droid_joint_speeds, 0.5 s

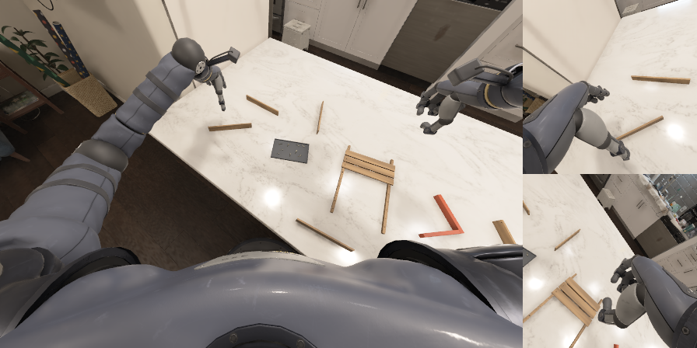R joints -7 77 30 131 67 -89 43, 419 -400 275, 0 0 -100, 98 -20 1, 17, tips 17 25 107, 17 69 108, 7 44 74, -10 40 66, -22 39 59. L joints 59 26 -50 89 35 -82 52, 658 124 172, 1 -14 -99, -100 -9 0, 96, tips 15 12 123, 21 -106 124, 4 -106 125, -13 -107 122, -28 -104 102. Torso joints 664. Base. Camera 114 -2 596, 46 -1 -89, -2 -100 0

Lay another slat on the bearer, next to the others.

[0.00, 0.00, 0.00, 0.00, 0.00, 0.00, 0.00, 0.82, 0.000, 0.000, 0.000, 0.000, 0.000, 0.000, 0.000, 0.000, 0.000, 0.000, 0.000, 0.000, 0.000, 0.000, 0.000, 0.00, 0.00, 0.00, 0.00, 0.00, 0.00, 0.00, 0.26, 0.000, 0.000, 0.000, -0.009, 0.000, 0.000, 0.004, 0.124, -0.093, 0.006, 0.135, -0.103, 0.015, 0.135, -0.067, 0.000, 0.000, 0.000, 0.000]
